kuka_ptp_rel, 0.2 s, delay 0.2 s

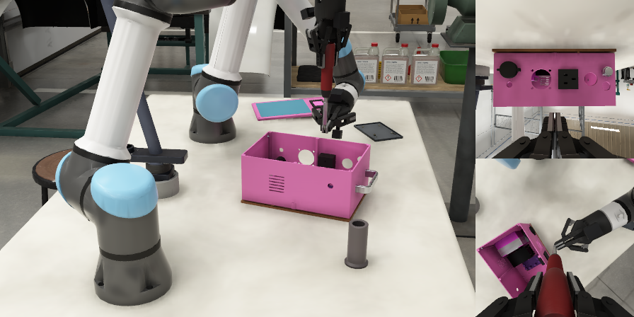R joints 47 23 65 88 89 93, 414 153 320, -1 1 -100, 72 69 0, 37. L joints -17 16 125 70 33 16, 420 177 130, -25 -95 -18, 97 -26 0, 2. Camera 427 -1422 690, -14 91 -38, 99 15 -2

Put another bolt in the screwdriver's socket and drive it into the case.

R: PTP_REL {A1 0.09, A2 0.21, A3 -0.42, A4 -0.55, A5 0.21, A6 -19.93}
R: GRIP(27.3)
L: GRIP(1.1)
